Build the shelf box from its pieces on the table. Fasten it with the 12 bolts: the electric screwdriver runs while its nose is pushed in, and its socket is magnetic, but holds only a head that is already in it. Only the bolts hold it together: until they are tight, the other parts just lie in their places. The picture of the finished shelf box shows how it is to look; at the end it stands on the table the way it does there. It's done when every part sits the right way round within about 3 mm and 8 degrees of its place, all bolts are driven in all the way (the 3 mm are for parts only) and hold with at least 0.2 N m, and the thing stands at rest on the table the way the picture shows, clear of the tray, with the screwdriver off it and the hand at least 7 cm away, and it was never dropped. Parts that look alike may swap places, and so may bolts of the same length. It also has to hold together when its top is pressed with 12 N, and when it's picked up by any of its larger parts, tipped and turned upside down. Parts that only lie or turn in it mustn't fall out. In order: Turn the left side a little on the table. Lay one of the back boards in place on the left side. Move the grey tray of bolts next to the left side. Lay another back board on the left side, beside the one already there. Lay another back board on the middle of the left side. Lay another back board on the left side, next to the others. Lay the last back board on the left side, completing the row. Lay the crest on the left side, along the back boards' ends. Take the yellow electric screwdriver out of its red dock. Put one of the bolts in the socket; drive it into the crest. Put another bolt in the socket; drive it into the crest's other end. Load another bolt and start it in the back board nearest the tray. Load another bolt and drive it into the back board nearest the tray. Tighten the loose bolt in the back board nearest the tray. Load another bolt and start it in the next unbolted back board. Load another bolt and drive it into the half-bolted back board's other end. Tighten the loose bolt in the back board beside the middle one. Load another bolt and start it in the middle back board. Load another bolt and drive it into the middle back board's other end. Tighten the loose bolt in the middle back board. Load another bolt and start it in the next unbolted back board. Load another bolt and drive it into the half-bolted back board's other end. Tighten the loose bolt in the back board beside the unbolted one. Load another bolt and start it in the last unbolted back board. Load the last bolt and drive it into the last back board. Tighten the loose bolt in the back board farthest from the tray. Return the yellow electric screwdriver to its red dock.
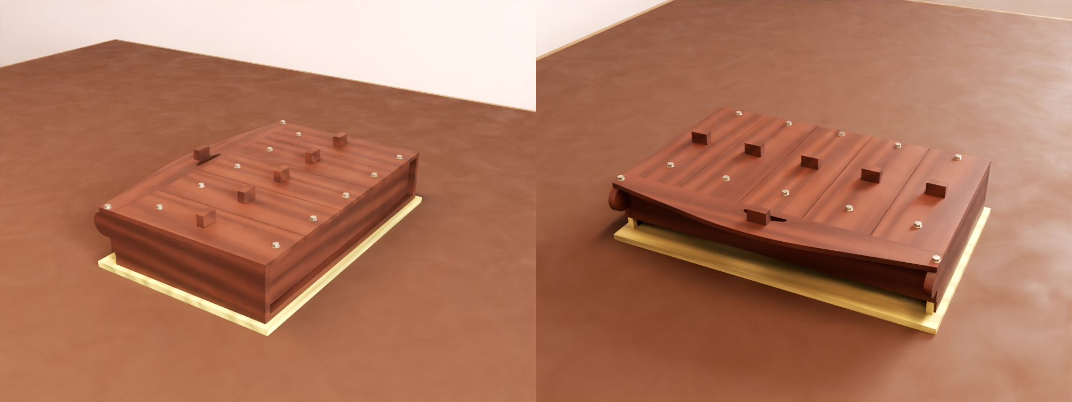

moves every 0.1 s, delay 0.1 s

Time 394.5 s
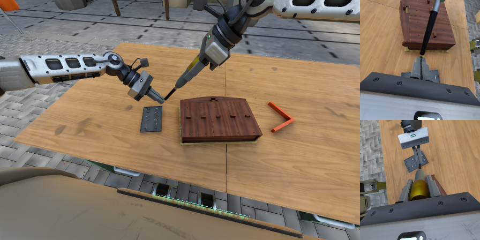C555 R504558334444582512521500598034e592508284 L481594340572567485480500402002e392536299 E511555

R498501501
hold
hold
R500501500
hold
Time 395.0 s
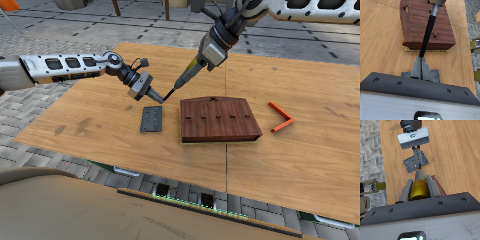C555 R503559335444582512520500598034e591508285 L480594340572568485480500402002e392536299 E511555

R500502500
R499501499500500500500
R498501499
R497502499
R496504500
R496505501
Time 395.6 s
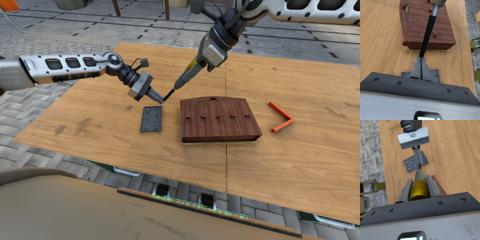C555 R503560335444582512520500598034e591508285 L480594340572568485480500402002e392536299 E511555

R496505500
hold
hold
R498502500
R498501500
